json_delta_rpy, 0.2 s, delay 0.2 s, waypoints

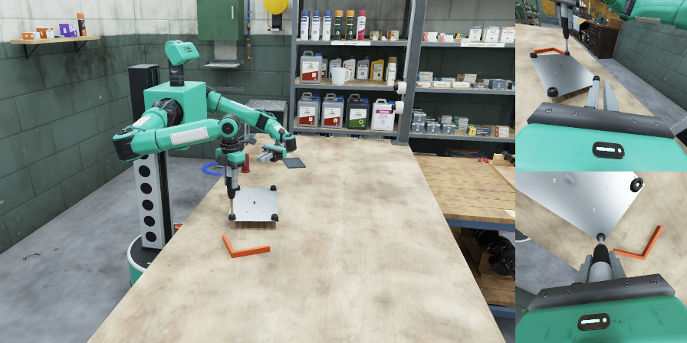R 490 -624 180, 1 -1 -100, 81 -58 1, 31. L 515 -210 134, -50 -86 -15, -87 50 0, 10. Base. Camera 854 -1918 720, -19 92 -35, 98 20 0

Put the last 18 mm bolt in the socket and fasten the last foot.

{"right": {"position": {"x": -0.2, "y": 0.2, "z": 19.2}, "rotation": {"roll": 0.6, "pitch": 0.5, "yaw": -1.0}, "grip": 0.19}, "left": {"position": {"x": 0.6, "y": -0.7, "z": -0.7}, "rotation": {"roll": 0.6, "pitch": 0.1, "yaw": -0.1}}, "base": {"forward": 0.0, "left": 0.5, "turn_left": 0.0}}
